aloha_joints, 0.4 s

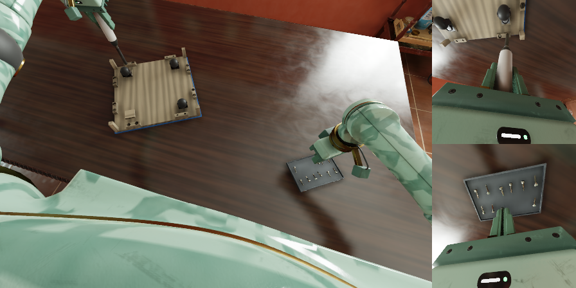R joints 40 40 -50 108 91 -121 54, 425 -218 792, 0 0 -100, -60 80 0, 3. L joints 74 48 -44 46 88 -94 27, 629 549 940, 32 5 -95, -17 99 -1, 30. Torso joints 307. Base. Camera 137 18 1322, 42 13 -90, 29 -96 0
[1.296, 0.841, -0.767, 0.799, 1.541, -1.646, 0.479, 0.27, 0.703, 0.691, -0.868, 1.887, 1.597, -2.120, 0.950, 0.02, 0.307, 0.000, 0.000, 0.000]

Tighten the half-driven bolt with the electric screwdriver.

[1.297, 0.830, -0.771, 0.781, 1.532, -1.640, 0.470, 0.00, 0.704, 0.690, -0.869, 1.885, 1.597, -2.121, 0.951, 0.05, 0.307, 0.000, 0.000, 0.000]
